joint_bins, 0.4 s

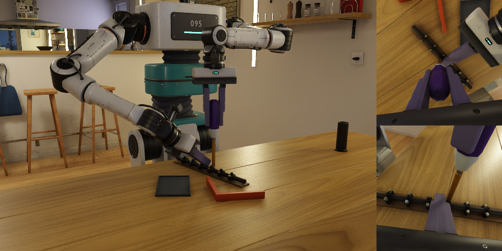R joints 41 52 -74 91 -61 52 -91, 371 -104 38, -13 79 -60, 99 17 1, 0. L joints 82 -2 -89 86 -99 91 62, 390 -87 169, 1 0 -100, -42 -91 -1, 31. Torso joints 403. Base. Camera 1261 -707 379, -84 51 -20, 52 86 0

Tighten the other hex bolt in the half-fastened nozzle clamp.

128 128 128 128 128 128 128 0 128 128 128 128 128 128 128 0 128 128 128 128
